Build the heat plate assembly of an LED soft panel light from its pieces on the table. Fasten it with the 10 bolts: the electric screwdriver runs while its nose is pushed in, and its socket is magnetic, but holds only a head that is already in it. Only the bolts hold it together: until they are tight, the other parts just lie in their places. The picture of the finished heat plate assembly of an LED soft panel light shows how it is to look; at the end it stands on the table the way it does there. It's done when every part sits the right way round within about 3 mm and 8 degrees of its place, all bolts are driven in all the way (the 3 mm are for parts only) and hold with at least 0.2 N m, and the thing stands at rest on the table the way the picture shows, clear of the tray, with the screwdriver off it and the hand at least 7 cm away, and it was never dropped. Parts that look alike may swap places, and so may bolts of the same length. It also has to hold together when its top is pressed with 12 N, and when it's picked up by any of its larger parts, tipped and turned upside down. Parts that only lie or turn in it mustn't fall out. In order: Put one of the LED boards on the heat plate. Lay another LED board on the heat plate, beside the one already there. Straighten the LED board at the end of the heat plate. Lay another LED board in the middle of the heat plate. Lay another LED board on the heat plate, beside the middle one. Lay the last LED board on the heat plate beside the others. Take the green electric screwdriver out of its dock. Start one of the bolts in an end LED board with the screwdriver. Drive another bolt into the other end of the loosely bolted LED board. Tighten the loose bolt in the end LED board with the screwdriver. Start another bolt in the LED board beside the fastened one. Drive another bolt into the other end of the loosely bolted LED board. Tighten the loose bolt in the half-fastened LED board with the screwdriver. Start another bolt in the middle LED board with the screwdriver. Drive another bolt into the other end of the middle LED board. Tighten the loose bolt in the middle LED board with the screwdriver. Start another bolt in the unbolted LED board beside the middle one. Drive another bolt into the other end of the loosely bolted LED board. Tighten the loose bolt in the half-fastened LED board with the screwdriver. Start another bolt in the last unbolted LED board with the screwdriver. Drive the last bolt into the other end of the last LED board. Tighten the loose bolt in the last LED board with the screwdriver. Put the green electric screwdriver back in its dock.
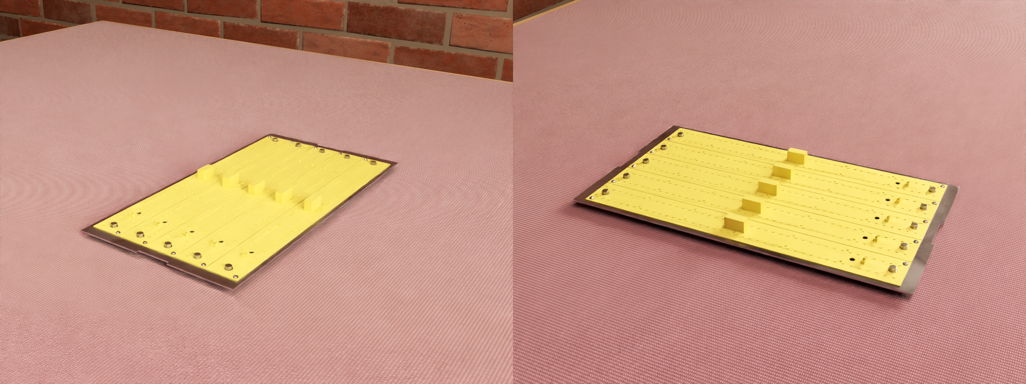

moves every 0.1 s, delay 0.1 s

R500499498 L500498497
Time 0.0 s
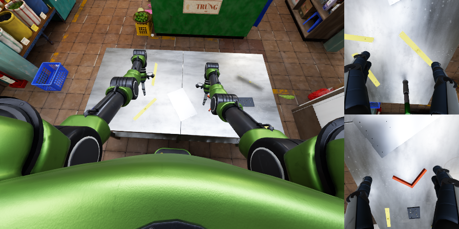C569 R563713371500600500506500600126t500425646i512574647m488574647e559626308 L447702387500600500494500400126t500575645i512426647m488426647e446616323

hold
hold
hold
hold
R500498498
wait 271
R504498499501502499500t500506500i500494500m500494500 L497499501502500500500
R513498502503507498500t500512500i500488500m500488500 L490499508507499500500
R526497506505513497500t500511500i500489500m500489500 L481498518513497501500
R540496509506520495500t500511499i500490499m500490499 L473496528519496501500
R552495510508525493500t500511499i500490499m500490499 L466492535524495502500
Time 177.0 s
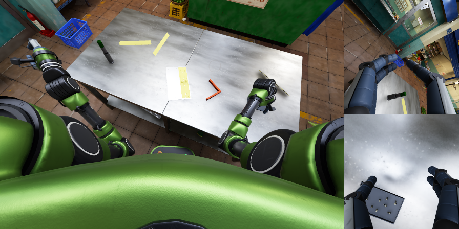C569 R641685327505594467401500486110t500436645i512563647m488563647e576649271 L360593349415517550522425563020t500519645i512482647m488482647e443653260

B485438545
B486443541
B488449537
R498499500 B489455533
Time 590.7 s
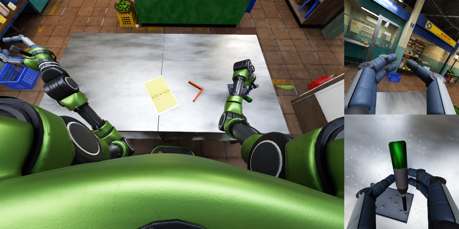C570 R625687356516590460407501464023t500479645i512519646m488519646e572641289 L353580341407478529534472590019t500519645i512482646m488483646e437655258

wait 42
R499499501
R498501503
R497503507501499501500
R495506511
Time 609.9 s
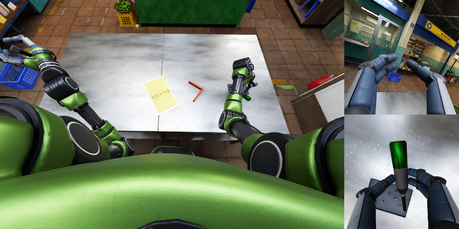C570 R623687359516591462407500462023t500479645i512519646m488519646e572640291 L353580341407478529534472590019t500519645i512482646m488483646e437655258

hold
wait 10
R500498499 L500500499t500503500i500497500m500496500
R498492498501501501500 L504502505500503498500t500512500i500489500m500488500
R496486496502502502500 L510506513499506495500t500515500i500485500m500485500
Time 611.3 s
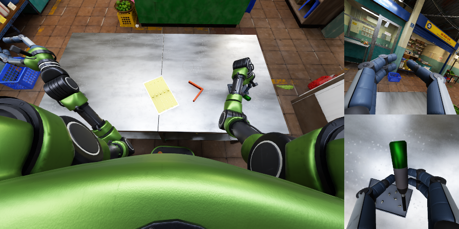C570 R623687359516591462407500462023t500479645i512519646m488519646e572640291 L353580342407478529534472590020t500519645i512482646m488482646e437655258

R490487492505504506500 L520512525498510491500
R482496487509506510500 L529517535497513488500
R476504483512509514500 L537520541496515486500
R473508481513510516500 L542521542496517485500
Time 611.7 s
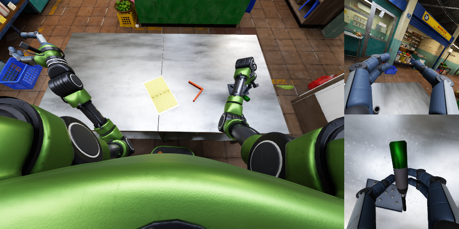C570 R619684356507594468406495467023t500479645i512519646m488519646e571642288 L360584351409489540542470586049t500534645i512467647m488468646e438654260

R471509480512511517500 L545521539495517485500
R469510481511512517500 L546522536494517485500
R468509482510513518500 L549522534493517485500
R467508484510513518500 L551522533493516485500
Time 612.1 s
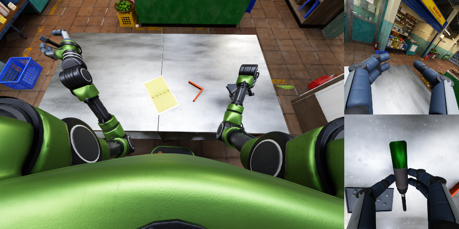C570 R608688350485597482404481478023t500479645i512519646m488519646e570647278 L376592365418507557552467579050t500534645i512467646m488467646e438654263

R464507486509513518500 L554522530492516485500
R462505487508514518500 L556523527492516485500
R461503487507514519500 L557522523491516486500
R460502486506514519500 L557522521491515486500
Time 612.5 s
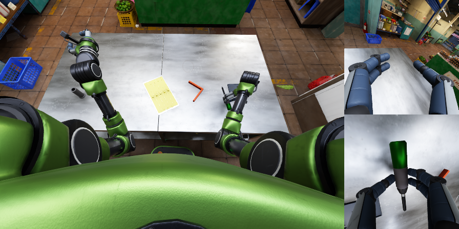C570 R596690346463593497408463490023t500479645i512519646m488519646e567651269 L395601376433526569560464571050t500534645i512467646m488467646e439653266

R460501486505514519500 L558521517490514487500
R459501487504515519500 L561521513489514487500
R458499489502515519500 L563521509489514487500
R457497491501515519500 L563520506488514487500
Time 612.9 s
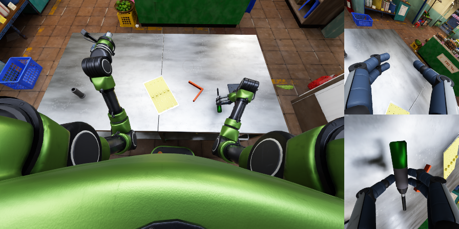C569 R581691342444582510418443502023t500479645i512519646m488519646e564653261 L415609383450543575566463565050t500534645i512467646m488467646e441653270

R458494491501515519500 L563519503488514488500
R459493490500515520500 L563518499487513489500
R460491489499514520500 L562518494487513490500
R461490490497514520500 L562518490486512490500
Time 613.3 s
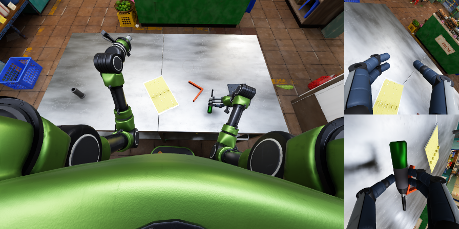C569 R567689339430568522434427516023t500479645i512519646m488519646e561655253 L438616384469560574570462560050t500534645i512467646m488467646e444652273

R461489492497514519500 L561518487486512490500
R462489493495514519500 L561518485485512491500
R463487494495513519500 L561518481485512492500
R465485495494513519500 L561518476484512492500
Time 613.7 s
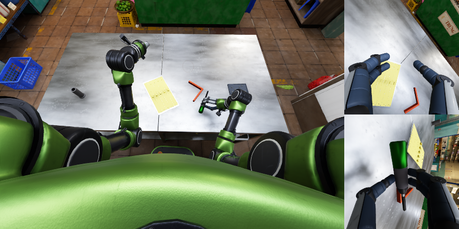C569 R553685337421552532456415529023t500479645i512519646m488519646e557655246 L459623380486574566575464556050t500534645i512467646m488467646e448651275

R466484496493513519500 L560516471483511493500
R467484498492512519500t500521491 L559513467483511494500
R468486498491512519500 L557511464483511495500
R469486499490511519500 L555511462483511496500
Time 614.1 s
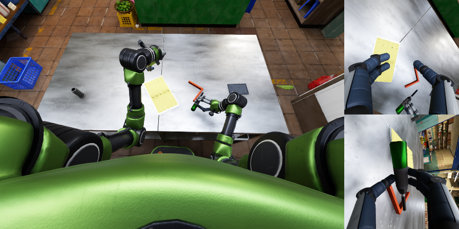C569 R541680337417537541480411541023t500479645i512519646m488519646e555655241 L480629370499586551579469553050t500534645i512467646m488467646e452651277

R470486499489511519500 L551510460482510497500
R472485500488510519500 L546508459483510498500
R475485501488509519500 L540505461484509499500
R477485502487509518500t500520492 L535504464486508500500
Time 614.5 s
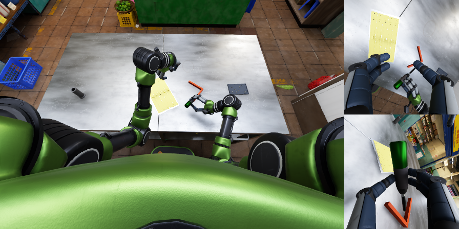C569 R532676337416526547503415552023t500479645i512519646m488519646e554655238 L496632358507593535584476549050t500534645i512467646m488467646e457650278

R478485502487508518500 L528503468488506500500
R479486502486507518500 L521502473490504500500
R481486502485506518500 L512501481494503500500
R483486503485506518500
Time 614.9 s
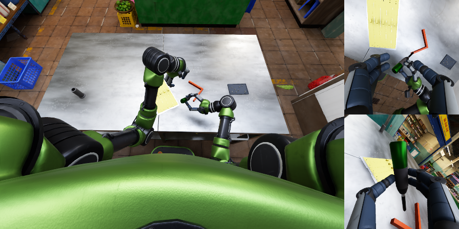C569 R524670338416515553528430565023t500479645i512519646m488519646e554655237 L507634346509598519587483545050t500534645i512467646m488467646e461649279

R484487504484505517500
R484490504484504517500
R485491504484503517500 L500499499
R486493505483502517500
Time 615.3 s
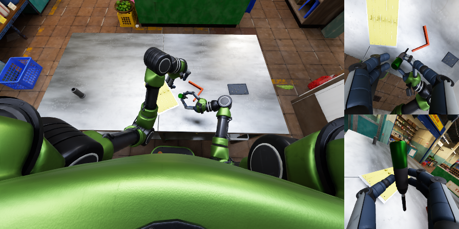C569 R518666340417509555545451575023t500479645i512519646m488519646e555655237 L508634345509598518588484545050t500534645i512467646m488467646e462649279

R487494506483502516500
R488496507483501516500
R489498506484500515500
R490501506485499514500
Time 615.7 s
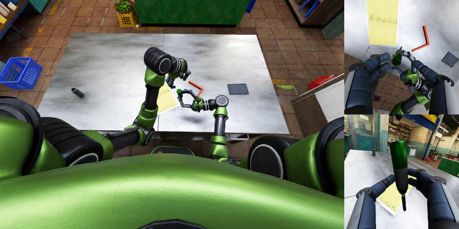C569 R514665342417505556553473580023t500479645i512519646m488519646e555655240 L508634345509598518588484545050t500534645i512467646m488467646e462649279

R491503505486499512500
R492506505489499510500
R495510503493499507500
R498514501496499504500
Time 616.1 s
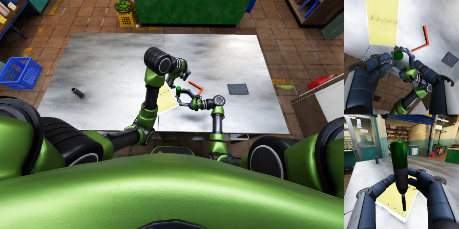C569 R511666344416501554554497584023t500479645i512519646m488519646e556655243 L508634344509598518588484545050t500534645i512467646m488467646e462649279

R500511500
R500507499
R500502499
hold
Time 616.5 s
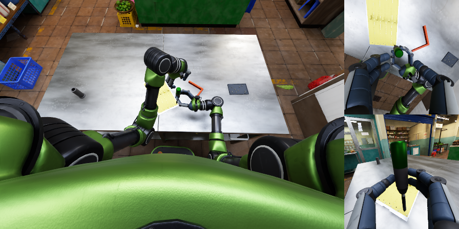C569 R511670344416500554554500584023t500479645i512519646m488519646e556655245 L508634344509598518588484545050t500534645i512467646m488467646e462649279

hold
hold
hold
hold
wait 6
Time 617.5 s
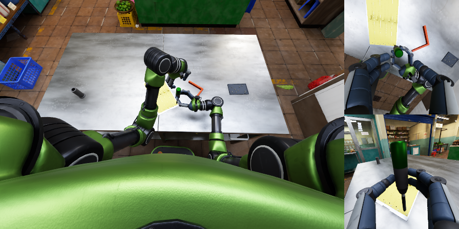C569 R511670344416501554554500584023t500479645i512519646m488519646e556655245 L508634344509598518588484545050t500534645i512467646m488467646e462649279

hold
hold
hold
hold
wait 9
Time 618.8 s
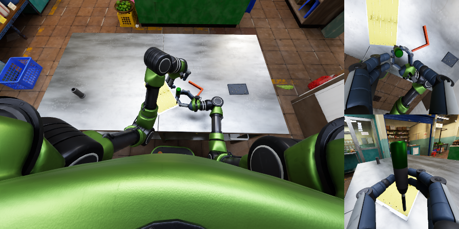C569 R511670344416501554554500584023t500479645i512519646m488519646e556655245 L508634344509598518588484545050t500534645i512467646m488467646e462649279

hold
hold
hold
hold
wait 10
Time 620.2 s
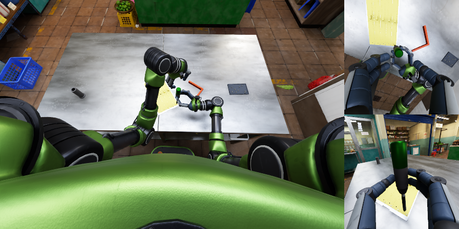C569 R511670344416501554554500584023t500479645i512519646m488519646e556655245 L508634344509598518588484545050t500534645i512467646m488467646e462649279

hold
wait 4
R498499500
R496500501
R495501501
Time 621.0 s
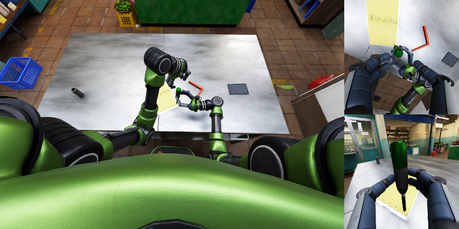C569 R510670345416501554554500584023t500479645i512519646m488519646e556655245 L508634344509598518588484545050t500534645i512467646m488467646e462649279

R494502501
R495501500
hold
hold
